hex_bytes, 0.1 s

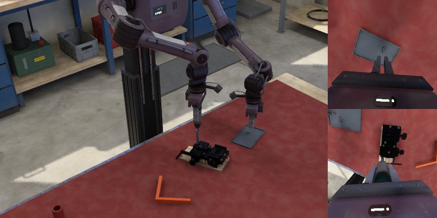R 83 1071 1534, 0 100 -1, -31 0 -95, 34. L 326 1207 1645, 0 100 0, 26 0 96, 10. Base. Camera 1263, -3 56 83, 100 5 0

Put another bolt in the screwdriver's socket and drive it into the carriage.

7F880681B800800800FFF8048037FC800800800E94800800800
